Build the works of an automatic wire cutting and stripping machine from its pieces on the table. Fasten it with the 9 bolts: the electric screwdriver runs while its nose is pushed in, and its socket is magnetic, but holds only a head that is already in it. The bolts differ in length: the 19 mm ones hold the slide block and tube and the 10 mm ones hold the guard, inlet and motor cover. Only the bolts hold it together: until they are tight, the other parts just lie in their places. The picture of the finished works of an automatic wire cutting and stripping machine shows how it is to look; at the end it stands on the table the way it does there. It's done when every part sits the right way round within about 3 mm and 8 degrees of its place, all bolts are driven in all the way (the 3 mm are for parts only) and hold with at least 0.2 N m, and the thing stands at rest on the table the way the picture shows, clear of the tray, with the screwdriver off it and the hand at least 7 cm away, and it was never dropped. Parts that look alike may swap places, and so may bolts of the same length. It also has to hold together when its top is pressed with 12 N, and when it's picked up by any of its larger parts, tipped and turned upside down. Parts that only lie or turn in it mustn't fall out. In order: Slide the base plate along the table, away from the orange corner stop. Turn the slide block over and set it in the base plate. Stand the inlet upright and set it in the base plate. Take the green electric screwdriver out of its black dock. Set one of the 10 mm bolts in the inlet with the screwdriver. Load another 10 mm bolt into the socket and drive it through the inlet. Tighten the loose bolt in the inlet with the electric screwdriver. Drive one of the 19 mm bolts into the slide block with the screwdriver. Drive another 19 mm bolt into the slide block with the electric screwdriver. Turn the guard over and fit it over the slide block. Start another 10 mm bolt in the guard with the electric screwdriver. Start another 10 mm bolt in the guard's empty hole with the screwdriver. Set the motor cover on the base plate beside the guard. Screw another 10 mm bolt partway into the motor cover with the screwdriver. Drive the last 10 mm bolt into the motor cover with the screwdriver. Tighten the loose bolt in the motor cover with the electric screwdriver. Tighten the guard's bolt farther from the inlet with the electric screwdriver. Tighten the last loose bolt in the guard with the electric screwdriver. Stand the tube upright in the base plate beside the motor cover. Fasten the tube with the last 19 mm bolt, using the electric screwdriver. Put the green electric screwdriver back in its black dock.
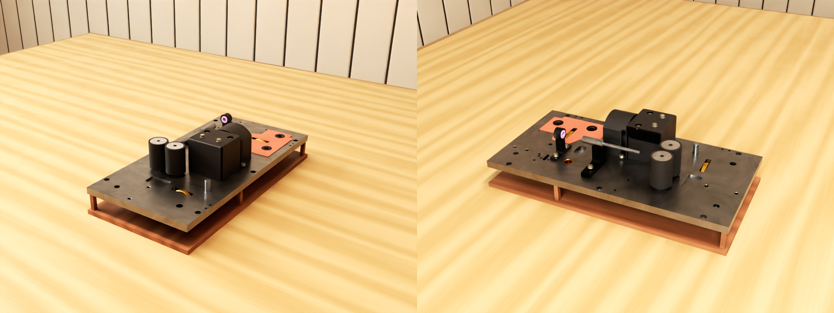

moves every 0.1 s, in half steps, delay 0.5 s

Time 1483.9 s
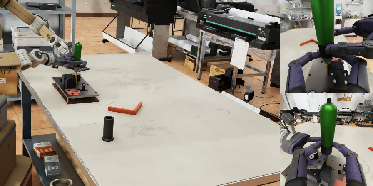C519 R430631734569517570571503429027t500479645i500523646e339620648 L432640733548518414413499451025t500522630i500480630e359610831

hold
hold
hold
hold
Lt500484491
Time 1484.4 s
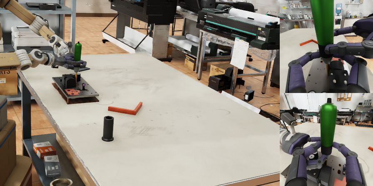C519 R430631734569517570570503429027t500479645i500523646e338620648 L432640733548518414413499451025t500522629i500480630e359610831

hold
hold
hold
Rt500527488
hold
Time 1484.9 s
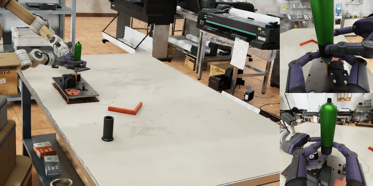C519 R430631734569517570570504429027t500479645i500523646e338620648 L432640733548518414413499451025t500522629i500480630e359610831

hold
Lt500490495i500516493
R498504501 L497496502t500498499i500504499
R498500501 L497494502t500502500i500499500
R498496501 L496492505t500504500i500497500
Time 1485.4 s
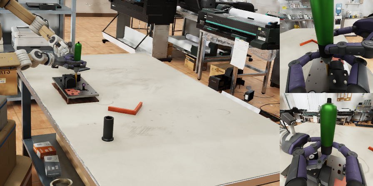C519 R430631734570517570570504429027t500479645i500522646e338620648 L432640733548518414413499451025t500522629i500480630e359610831

R497492502 L491492511t500508500i500493500
R496488501 L487490522t500511501i500489499
R496482501t500527488 L480492534t500506500e496496538
R498478501 L473494544i500495500
R500474503 L469494550i500499500
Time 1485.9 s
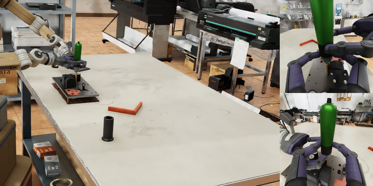C519 R430631734570518570570504429027t500479645i500522646e339620648 L432640733548518414413499451029t500524630i500478631e359610831

R500478503500500500500 L470496547t500499500
L474500539
L482498526
L487496517
R497494500
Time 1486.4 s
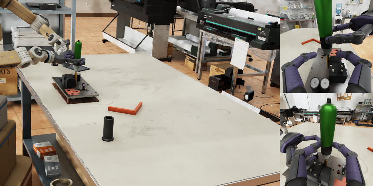C519 R430628734570518569570504429027t500479645i500522646e339619647 L427638740548518414413500451048t500533630i500468630e357609840

hold
L497498500
hold
hold
hold
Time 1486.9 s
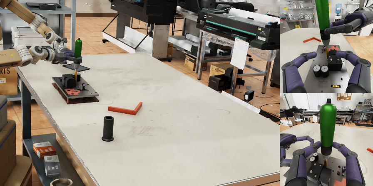C519 R430627734569519569570504429027t500479645i500522646e340618647 L423638748548518414413500451047t500532630i500468630e353610849

hold
Ri500460477
hold
hold
Ri500460478
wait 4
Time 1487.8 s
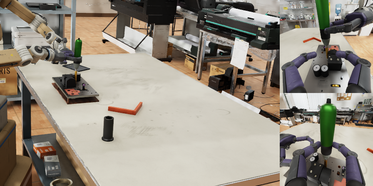C519 R430627734569519569570504429027t500479645i500522646e340618647 L423638748548518414413500451047t500532630i500468630e352610849

hold
hold
hold
hold
hold
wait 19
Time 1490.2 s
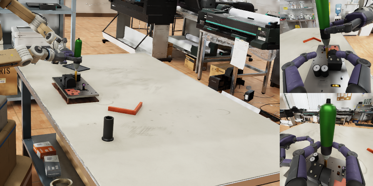C519 R430627734569519569570504429027t500478645i500522646e340618647 L423638748548518414413500451047t500532630i500468630e352610849

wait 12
R497488500
R497478500
R493462500 L492494503
R485454503 L484490505
R464452509500498497500 L467482509
R448456513501498494500 L451474511
R440470516501498494500 L443466514e483490537
R446484517501500494500 L445464513
R461498514499500496500e483510497 L460468509
R477502509 L475478506
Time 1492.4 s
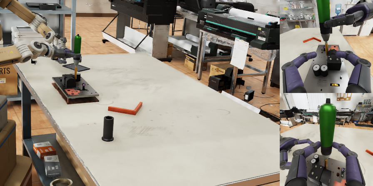C519 R429621734570519569570504429027t500478645i500522646e341617645 L421638748548518414413500451047t500532630i500468630e352610851

R490500503 L490488503
R496498501502498499500
Rt500527488 L497496500
hold
hold
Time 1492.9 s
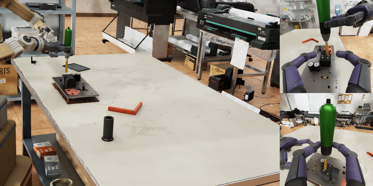C519 R416615737570516570571501429027t500478645i500522646e336619643 L409631751548518414413500451047t500532630i500468630e347608859

hold
hold
hold
hold
Ri500460477
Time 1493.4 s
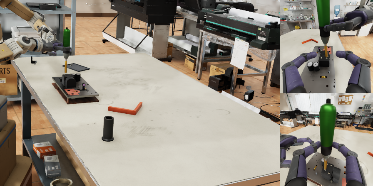C519 R416616738569515571571500430027t500478645i500522646e335619643 L408629752548518414413500451047t500532630i500468630e347608860

hold
hold
hold
hold
hold
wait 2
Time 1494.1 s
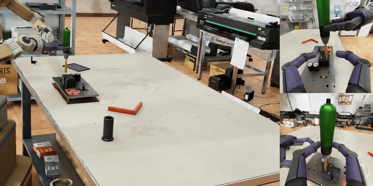C519 R415616738569515571571500430027t500478645i500522646e335619643 L408629752548518414413500451047t500532630i500468630e347608860

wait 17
R497498500
R497504500
R497506500
hold
R498498501
hold
hold
R497496500
hold
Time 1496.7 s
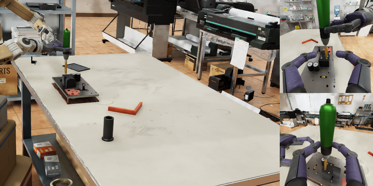C519 R415617738569515571571501430027t500478645i500522646e334620643 L408629752548518414413500451047t500532630i500468630e347608860

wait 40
R497498500
hold
R497498500
R499498498
R497500500
hold
R496500501
R497500500
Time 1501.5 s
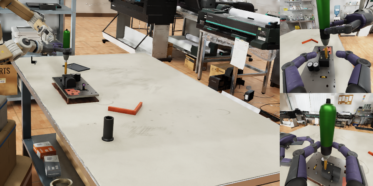C519 R415618738569515571571501430027t500478645i500522646e334620643 L408629752548518414413500451047t500532630i500468630e347608860

R497496500
hold
hold
hold
hold
hold
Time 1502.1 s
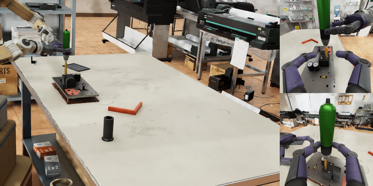C519 R415618738569515571571500430027t500478645i500522646e334620643 L408629752548518414413500451047t500532630i500468630e347608860

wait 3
L501498494
R498498501 L509498481
R498500501 L518494467
R497500500 L528488457
L531484455
L529484454
L522486462t500496500i500505500
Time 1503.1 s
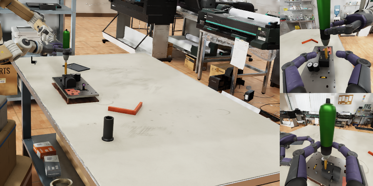C519 R415618738569515571571500430027t500478645i500522646e334620643 L409630751548518414413500451047t500532630i500468630e347608860

L511490475
L505492486t500496500i500505500
Lt500494500i500505500
Li500505500
R498500501 Li500505500
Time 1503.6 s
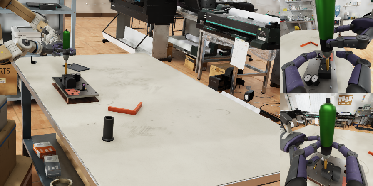C519 R415618738569515571571500430027t500478645i500522646e334620643 L416627740548518414413500451047t500532630i500468630e353608850

R498502501 L498500501t500503500i500505500
R498504501 L500502500i500505500
R498506501 L500504500t500496498i500507497
R497508502 L500504500t500488495i500516491
R497510502 L497504500t500482492i500523485
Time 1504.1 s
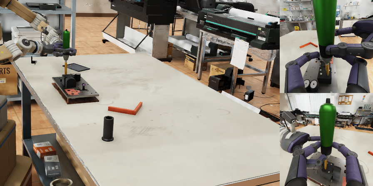C519 R415618738569515571571500430027t500478645i500522646e334620643 L417626737548518414413500451032t500525630i500476630e355608846

L498502501t500485493
R497508500 L498500501t500484493i500524487
R497506500498502501500 Lt500484493
R497506500
R498506501 Lt500484492i500524486
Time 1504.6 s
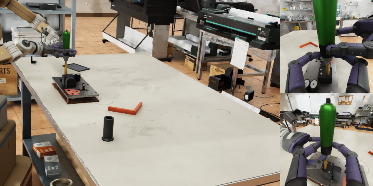C519 R415619738569514571571500430027t500478645i500522646e333621643 L418628737548518414413500451026t500524629i500481629e355609846

R498508501
L497498500
hold
R497508500
hold
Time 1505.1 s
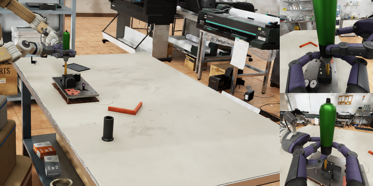C519 R415620738570514570571500430027t500478645i500522646e333621644 L418628737548518414413500451025t500523629i500481629e355609846

L498498501
hold
L498498501
R497506500
hold
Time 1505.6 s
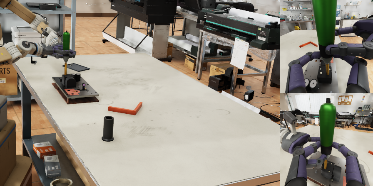C519 R415620738570514570571500430027t500478645i500522646e333621644 L418629737548518414413500451025t500523629i500481629e355609845

hold
Lt500483490i500523487
Rt500526489 L498498501
hold
Lt500484491i500524487
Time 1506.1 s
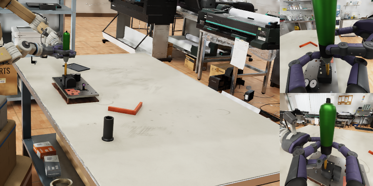C519 R415620738570514570571500430027t500478645i500522646e333621644 L418629737548518414413500451025t500523629i500481629e355609845

hold
hold
hold
hold
hold
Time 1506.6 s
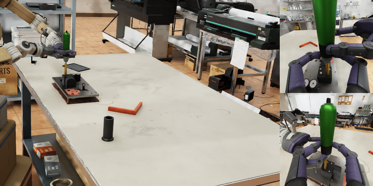C519 R415620738570514570571500430027t500478645i500522646e333621644 L418629737548518414413500451025t500523629i500481629e355609845

hold
hold
hold
hold
hold
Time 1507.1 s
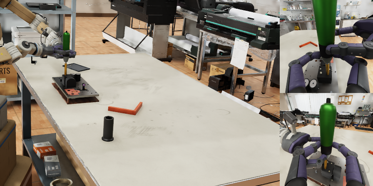C519 R415620738570514570571500430027t500478645i500522646e333621644 L418629737548518414413500451025t500523629i500481629e355609845

Lt500486492i500521489
R497504500 Lt500494497i500510496
R497502500 L498496501t500501500i500500501
R497500500 L497492502t500503500i500498500
R498496501 L495490506t500504501i500496500
R498492501t500527488 L491492514t500510502i500488500e499492516
R498486501 L483494525t500510502i500488500
R497482502 L476496538t500504499i500492500
R497476502 L469496545t500499499i500497500
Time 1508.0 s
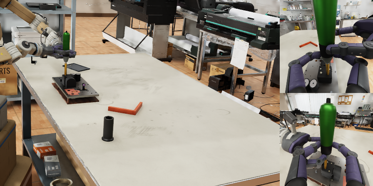C519 R415620738570514570571500430027t500478645i500522646e333621644 L418629737548518414413500451027t500524629i500481630e355609845

R498472501 L467494546
R497482500 L469496545
L479498535
L488498524
L494496512
